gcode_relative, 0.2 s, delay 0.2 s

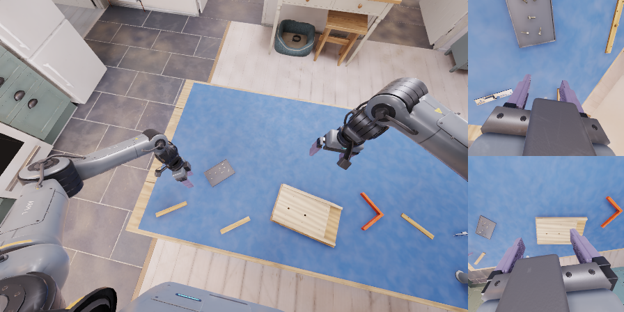R 512 -263 350, 0 0 -100, 0 -100 0, 94. L 370 266 85, -22 -32 -92, -86 -37 34, 60. Base. Camera 215 12 932, 35 8 -93, 21 -98 0

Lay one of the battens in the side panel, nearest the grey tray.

T2 G91 G1 X-35.5 Y23.0 Z7.0 A0.2 B6.7 C1.7 S60.0
